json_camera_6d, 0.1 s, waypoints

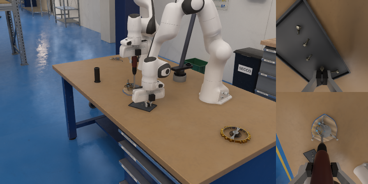R -23 -203 1675, -1 92 39, 83 -21 52, 35. L 61 75 1553, -2 91 40, 90 -15 40, 2. Camera 713, 2 -92 -40
{"right": {"position": [-0.023, -0.203, 1.675], "rotation": [-0.557, -0.328, 0.763, 0.830, -0.211, 0.516], "gripper": 0.035}, "left": {"position": [0.061, 0.075, 1.553], "rotation": [-0.425, -0.375, 0.824, 0.905, -0.153, 0.397], "gripper": 0.002}}

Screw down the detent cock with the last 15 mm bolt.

{"right": {"position": [-0.023, -0.218, 1.669], "rotation": [-0.558, -0.327, 0.763, 0.830, -0.210, 0.517], "gripper": 0.000}, "left": {"position": [0.064, 0.037, 1.538], "rotation": [-0.449, -0.531, 0.719, 0.881, -0.127, 0.456], "gripper": 0.000}}
